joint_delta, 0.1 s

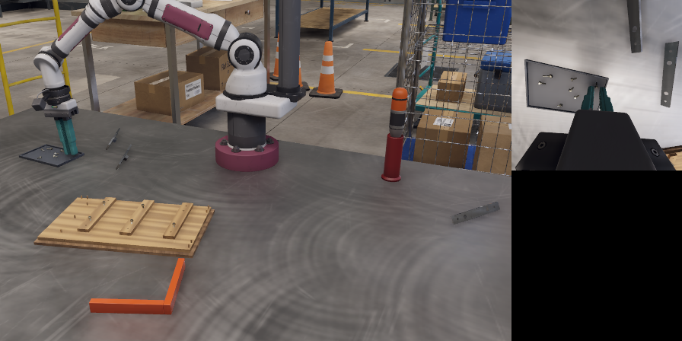R joints 68 58 73 -16 64 88, 185 -444 782, -1 9 -100, -10 99 9, 10. Camera 1176 582 1318, -82 -39 -41, -42 91 -1

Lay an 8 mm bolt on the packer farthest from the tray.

R500505497501497500500
